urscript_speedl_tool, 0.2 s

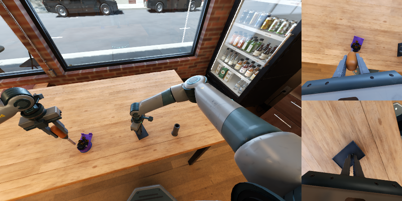R -79 762 400, 1 100 0, -34 0 -94, 10. L -473 548 280, 0 100 0, 87 0 49, 34. Base. Camera 779, 0 73 69, 100 0 0

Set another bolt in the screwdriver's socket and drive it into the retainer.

speedl(in_tool([0.001, 0.000, 0.005, 0.00, 0.00, 0.00]), a=5) # right
rq_move(235) # right
speedl(in_tool([0.000, 0.000, 0.000, 0.00, 0.00, 0.00]), a=5) # left
rq_move(206) # left
set_base([0.000, 0.000, 0.00])
